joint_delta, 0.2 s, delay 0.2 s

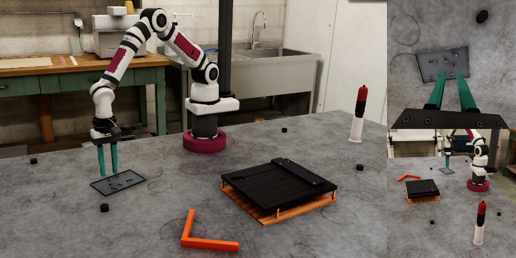R joints 67 45 96 -12 46 94, 169 -401 44, 0 0 -100, 12 -99 1, 26. Camera 1182 -538 537, -87 36 -34, 38 92 0

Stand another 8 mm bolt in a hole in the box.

R501504499499496501486
